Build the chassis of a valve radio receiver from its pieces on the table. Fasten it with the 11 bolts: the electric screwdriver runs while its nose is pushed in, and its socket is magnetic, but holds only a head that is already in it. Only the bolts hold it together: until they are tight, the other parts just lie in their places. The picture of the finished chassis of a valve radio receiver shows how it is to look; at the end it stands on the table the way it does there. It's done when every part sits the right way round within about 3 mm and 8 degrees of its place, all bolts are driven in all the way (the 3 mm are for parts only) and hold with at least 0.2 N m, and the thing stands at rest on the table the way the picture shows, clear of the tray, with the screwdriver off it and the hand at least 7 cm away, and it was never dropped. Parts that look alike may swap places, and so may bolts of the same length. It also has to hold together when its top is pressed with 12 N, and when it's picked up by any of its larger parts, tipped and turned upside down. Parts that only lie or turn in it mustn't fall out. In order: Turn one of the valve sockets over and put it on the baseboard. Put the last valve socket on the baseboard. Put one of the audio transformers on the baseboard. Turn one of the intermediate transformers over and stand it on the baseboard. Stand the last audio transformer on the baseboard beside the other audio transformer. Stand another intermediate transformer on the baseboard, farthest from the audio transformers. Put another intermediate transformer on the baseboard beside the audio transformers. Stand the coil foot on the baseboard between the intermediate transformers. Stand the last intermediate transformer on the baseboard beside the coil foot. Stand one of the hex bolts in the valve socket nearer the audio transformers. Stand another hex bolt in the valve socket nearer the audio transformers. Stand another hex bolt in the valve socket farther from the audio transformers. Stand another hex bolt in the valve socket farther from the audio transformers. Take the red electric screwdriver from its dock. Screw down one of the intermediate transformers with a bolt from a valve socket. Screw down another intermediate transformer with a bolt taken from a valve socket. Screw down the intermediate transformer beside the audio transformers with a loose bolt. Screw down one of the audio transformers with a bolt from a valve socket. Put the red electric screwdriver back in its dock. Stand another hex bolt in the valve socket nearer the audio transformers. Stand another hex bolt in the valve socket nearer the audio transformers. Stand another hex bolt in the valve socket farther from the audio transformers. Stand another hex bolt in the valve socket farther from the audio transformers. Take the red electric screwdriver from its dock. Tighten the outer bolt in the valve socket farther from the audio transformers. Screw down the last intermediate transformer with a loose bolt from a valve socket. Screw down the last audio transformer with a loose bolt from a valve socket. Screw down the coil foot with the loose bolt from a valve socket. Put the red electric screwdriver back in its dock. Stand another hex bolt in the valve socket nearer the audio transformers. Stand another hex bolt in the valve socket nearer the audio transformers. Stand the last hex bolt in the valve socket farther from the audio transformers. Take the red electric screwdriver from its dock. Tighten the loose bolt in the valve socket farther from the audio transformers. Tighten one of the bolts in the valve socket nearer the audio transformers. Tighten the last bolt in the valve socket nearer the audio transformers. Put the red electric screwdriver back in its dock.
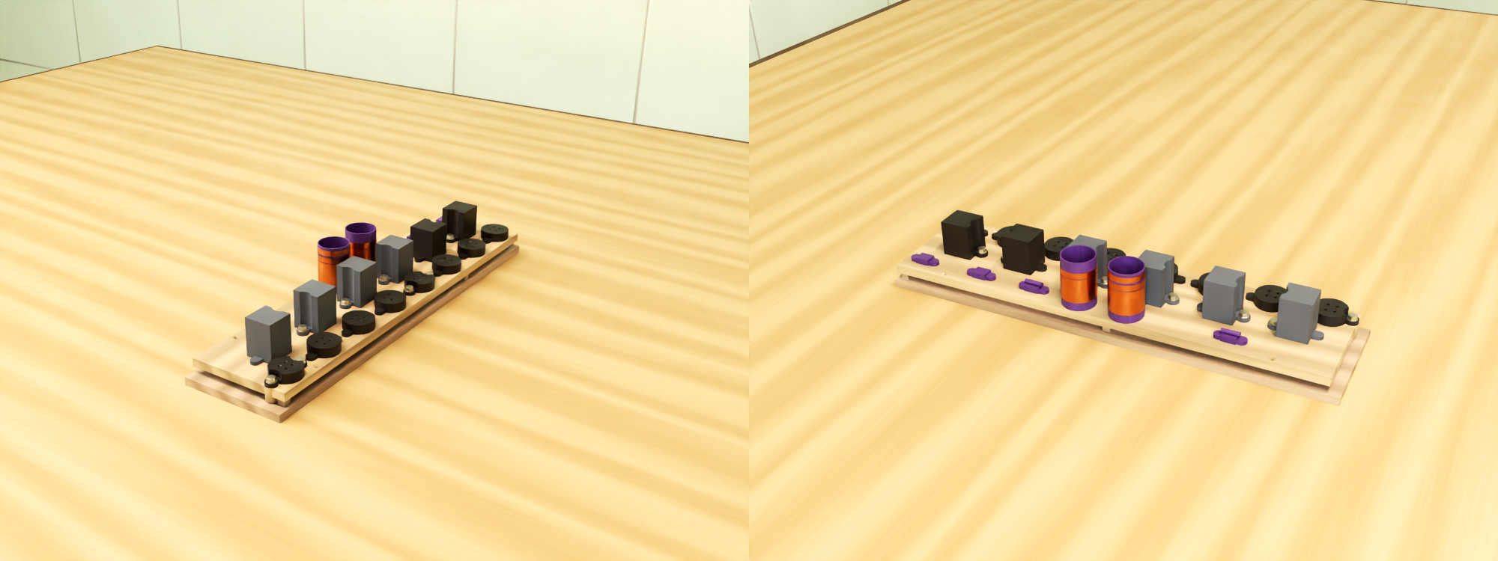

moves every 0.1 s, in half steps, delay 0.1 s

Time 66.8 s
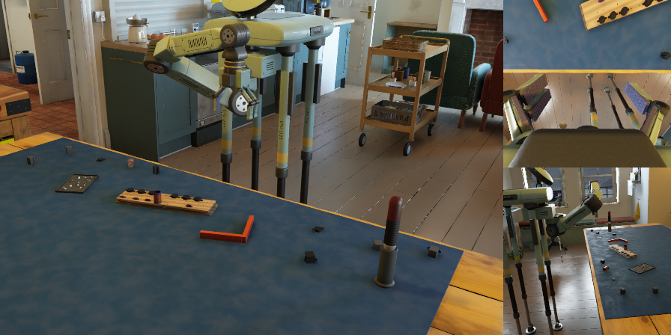C522 R489610628500600500415500553120e422575683

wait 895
R500502500
hold
Re496488499
Re491480499
Re491478499
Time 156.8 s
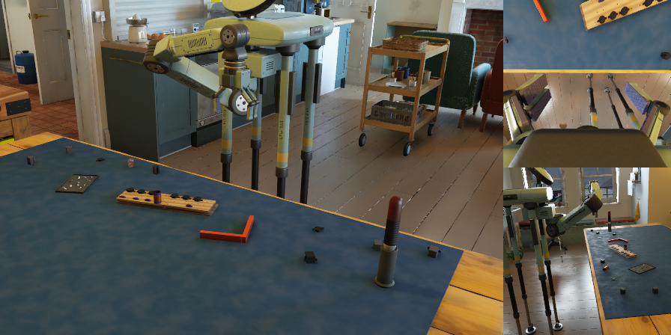C522 R489610628500600500415500553120e422574683

hold
R500498500e494486500
hold
hold
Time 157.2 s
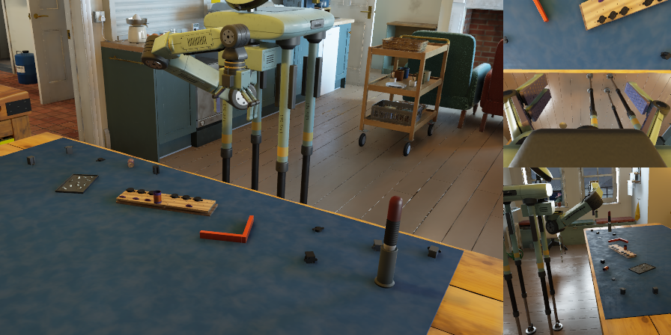C522 R489610628500600500415500553120e420571683

hold
hold
hold
R500500500
